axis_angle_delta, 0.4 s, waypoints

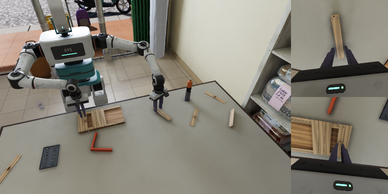R 439 2 838, 0 0 -100, 0 -100 0, 14. L 495 525 791, 0 0 -100, 42 -91 0, 42. Base. Camera 1397 165 1761, -72 21 -66, 30 96 -2

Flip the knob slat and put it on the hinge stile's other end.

right rotation: 0.41 0.36 -0.84 0.1
left position: 0.0 -0.1 -1.3; rotation: 0.19 -0.98 -0.11 0.1
base: 0.0 0.0 0.0
